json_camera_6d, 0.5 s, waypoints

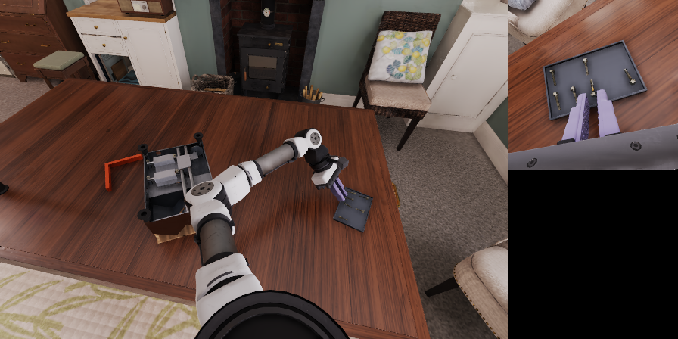R 288 85 777, 56 78 26, -58 60 -54, 12. Base. Head 11 48. Camera 673, 0 -67 -74
{"arm": {"position": [0.288, 0.085, 0.777], "rotation": [0.586, -0.153, -0.796, -0.582, 0.604, -0.545], "gripper": 0.012}, "base": [0.000, 0.000, 0.000], "head": [0.189, 0.839]}

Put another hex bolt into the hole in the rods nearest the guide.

{"arm": {"position": [0.303, 0.106, 0.782], "rotation": [0.585, -0.153, -0.796, -0.582, 0.605, -0.544], "gripper": 0.012}, "base": [0.000, 0.000, 0.000], "head": [0.188, 0.839]}
